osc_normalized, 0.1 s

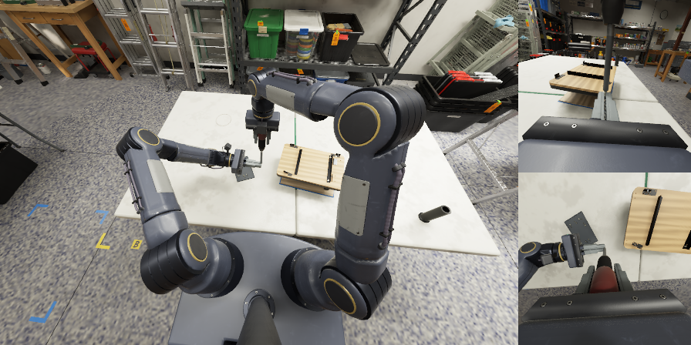R 492 40 301, -1 1 -100, -1 -100 -1, 35. L 493 51 133, -1 -99 -11, -100 1 0, 2. Base. Camera 42 8 798, 52 5 -85, 10 -100 0

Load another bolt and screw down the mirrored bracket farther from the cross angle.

[0.000, 0.000, 0.000, 0.000, 0.000, 0.000, 0.99, 0.000, 0.002, 0.003, 0.000, 0.000, 0.000, 0.99, 0.000, 0.000, 0.000]
